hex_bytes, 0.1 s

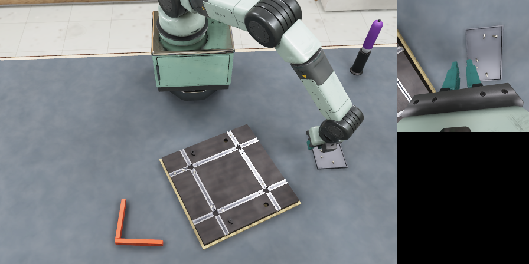R 362 1008 679, -5 95 32, 99 0 15, 20. Camera 1071, 0 81 58, 100 0 0

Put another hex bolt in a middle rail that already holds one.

7998BA81182C765781CA8
